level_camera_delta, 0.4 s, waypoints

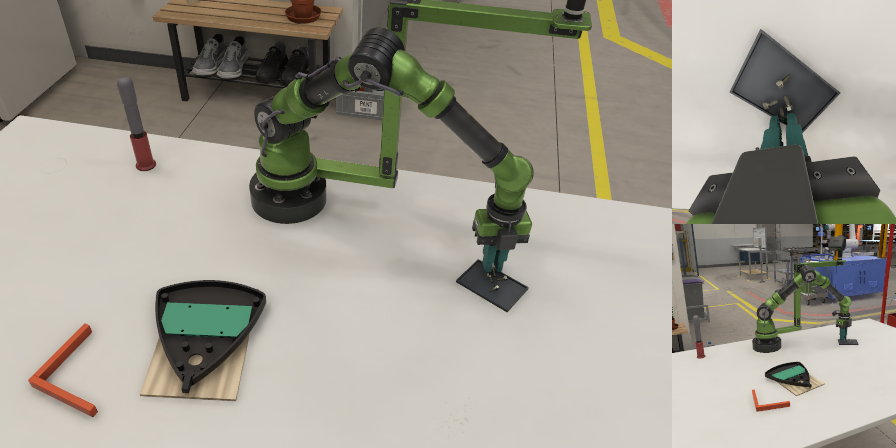R 307 859 841, 0 100 -1, -100 0 -5, 11. Camera 878, 0 67 74, 100 0 0

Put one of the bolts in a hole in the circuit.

R498497499500500500494
